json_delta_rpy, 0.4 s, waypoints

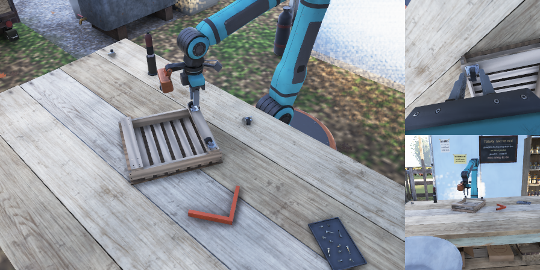R 444 -112 108, 1 0 -100, 47 88 0, 30. Base. Camera 1161 638 889, -52 -52 -68, -70 72 -1

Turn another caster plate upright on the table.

{"arm": {"position": {"x": -0.8, "y": -0.4, "z": 18.0}, "rotation": {"roll": 0.1, "pitch": 0.1, "yaw": 0.1}}}
